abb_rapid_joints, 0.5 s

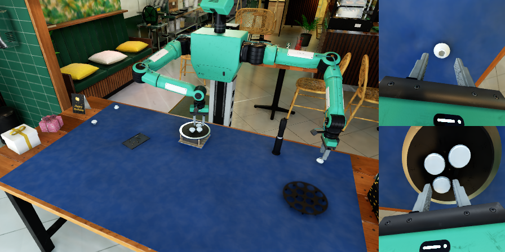R joints 79 17 -104 113 -107 78 80, 411 15 100, -1 -1 -100, 34 -94 0, 42. L joints 92 95 -124 85 -87 58 -90, 363 729 53, 0 0 -100, -98 -18 0, 52. Torso joints 670. Base. Camera 1598 478 915, -76 -34 -55, -40 91 0
T_ROB_R: MoveAbsJ [78.9,16.6,-104.5,113.0,-106.7,78.5,79.5], vmax, fine, tool0;
T_ROB_R: g_MoveTo 41.6;
T_ROB_L: MoveAbsJ [91.8,94.7,-123.6,85.0,-87.0,58.0,-90.1], vmax, fine, tool0;
T_ROB_L: g_MoveTo 51.6;
Set_torso [669.6];
Set_base [0.0,0.0,0.0];

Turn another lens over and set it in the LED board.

T_ROB_R: MoveAbsJ [83.2,16.6,-106.4,113.5,-103.8,76.1,45.7], vmax, fine, tool0;
T_ROB_R: g_MoveTo 110.0;
T_ROB_L: MoveAbsJ [91.7,94.7,-123.7,85.0,-87.0,57.9,-90.1], vmax, fine, tool0;
